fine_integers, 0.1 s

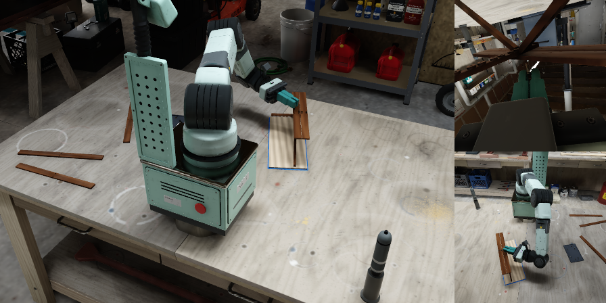R 492 -92 155, -32 -94 -13, 95 -32 0, 6. Camera -927 -554 1003, 72 37 -58, 45 -89 -1
49159,-9214,15468,15590,11142,-13641,596

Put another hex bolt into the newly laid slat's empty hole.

48030,-9621,15270,15615,11143,-13651,9
